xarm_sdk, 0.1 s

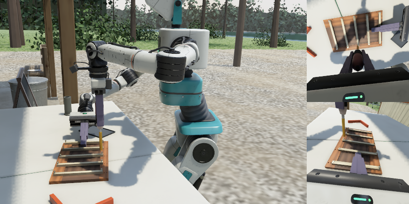R 454 269 783, -12 88 -46, 99 13 0, 0. L 367 357 912, -2 0 -100, 14 -99 0, 30. Base. Camera 201 1351 1257, -3 -97 -26, -100 2 2
right.set_servo_cartesian([454.2, 268.7, 782.8, -179.9, -62.4, 97.6])
right.set_gripper_position(0)
left.set_servo_cartesian([367.2, 356.5, 912.4, -179.9, 0.9, 7.9])
left.set_gripper_position(198)
base.move(0.0, 0.0, 0.0)

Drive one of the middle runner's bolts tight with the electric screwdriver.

right.set_servo_cartesian([454.2, 264.3, 766.2, -179.2, -60.2, 96.9])
left.set_servo_cartesian([366.2, 352.6, 907.7, -180.0, 1.0, 7.8])
left.set_gripper_position(3)
